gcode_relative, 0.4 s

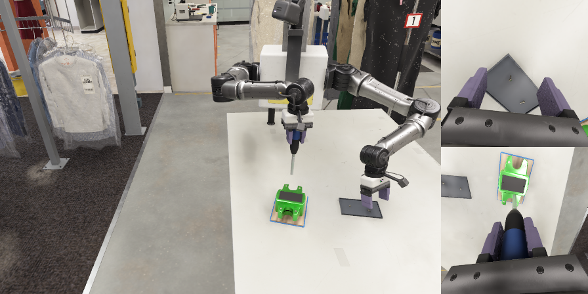R 571 22 315, 0 0 -100, 27 -96 0, 31. L 557 334 71, 20 17 -96, 65 -76 0, 80. Base. Camera 1610 -19 878, -84 -18 -50, -20 98 -3

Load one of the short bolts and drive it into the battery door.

T1 G91 G1 X0.0 Y0.0 Z0.0 A0.0 B0.0 C0.0 S0.0
T2 G91 G1 X-0.2 Y1.5 Z-33.9 A1.4 B-1.4 C-0.1 S69.7
